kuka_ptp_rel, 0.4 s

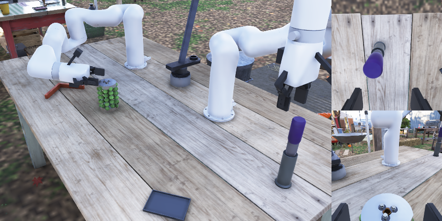R joints 141 -93 -100 98 -10 79 -98, 420 -8 141, -76 64 -13, 64 77 0, 89. L joints 36 -78 -55 118 -63 111 72, 209 710 284, 3 4 -100, 100 -2 3, 62. Camera 860 1068 644, -50 -70 -51, -81 59 0

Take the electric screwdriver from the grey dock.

L: PTP_REL {A1 -0.54, A2 -0.09, A3 -1.99, A4 -1.42, A5 -0.09, A6 0.50, A7 -1.42}
